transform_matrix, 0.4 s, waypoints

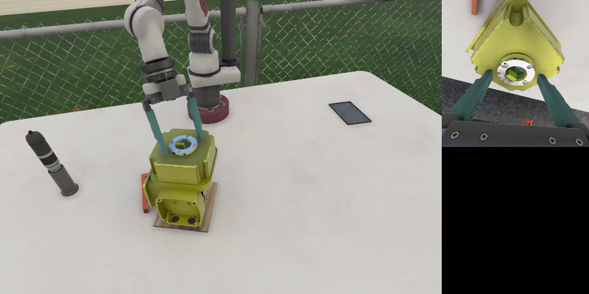R 431 -126 214, 37 13 -92, -31 95 1, 78. Camera 866 -125 561, -74 15 -65, 22 97 -4
matrix: -0.877 -0.309 0.367 0.431 -0.282 0.951 0.127 -0.126 -0.388 0.008 -0.922 0.214; gripper: 0.078

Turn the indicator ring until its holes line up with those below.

matrix: -0.877 -0.310 0.367 0.430 -0.283 0.951 0.127 -0.127 -0.388 0.007 -0.922 0.214; gripper: 0.059
